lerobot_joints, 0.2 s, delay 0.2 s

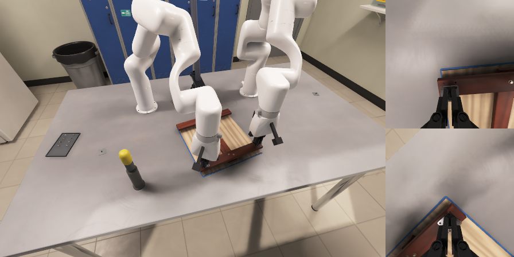R joints 61 32 -39 111 25 47 43, 548 -105 66, 0 -2 -100, -58 -82 1, 5. L joints 22 14 1 126 -1 40 29, 498 149 77, 0 1 -100, 9 -100 -1, 6. Camera 940 -231 658, -69 14 -71, 22 98 -2
{"right_j1.pos": 60.7, "right_j2.pos": 31.7, "right_j3.pos": -39.2, "right_j4.pos": 110.6, "right_j5.pos": 25.4, "right_j6.pos": 47.3, "right_j7.pos": 43.1, "right_grip.pos": 6, "left_j1.pos": 21.7, "left_j2.pos": 14.1, "left_j3.pos": 0.8, "left_j4.pos": 126.5, "left_j5.pos": -0.7, "left_j6.pos": 39.8, "left_j7.pos": 28.6, "left_grip.pos": 6}

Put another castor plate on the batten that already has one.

{"right_j1.pos": 60.7, "right_j2.pos": 31.7, "right_j3.pos": -39.2, "right_j4.pos": 110.6, "right_j5.pos": 25.4, "right_j6.pos": 47.3, "right_j7.pos": 43.1, "right_grip.pos": 0, "left_j1.pos": 21.7, "left_j2.pos": 15.5, "left_j3.pos": 0.8, "left_j4.pos": 127.1, "left_j5.pos": -0.9, "left_j6.pos": 37.7, "left_j7.pos": 28.8, "left_grip.pos": 1}
